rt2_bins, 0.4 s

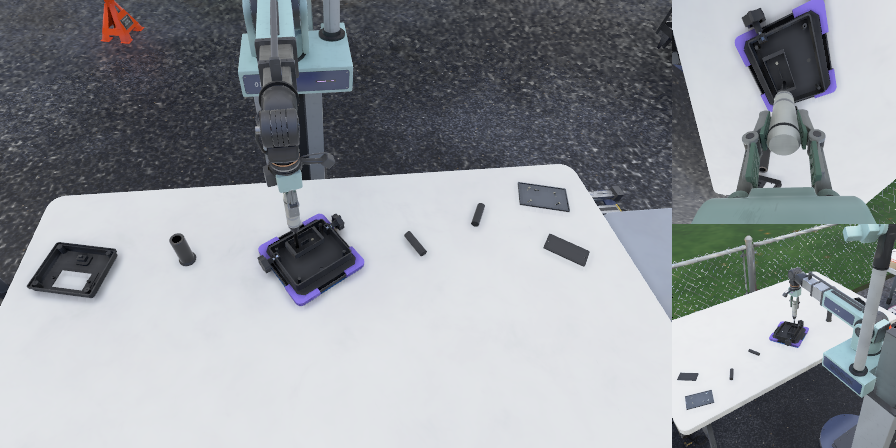R 643 18 234, -2 0 -100, 98 22 -1, 34. Base. Camera 1258 71 949, -61 5 -79, 9 100 0

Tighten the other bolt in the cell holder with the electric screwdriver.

0 127 126 128 130 127 128 255 128 128 128
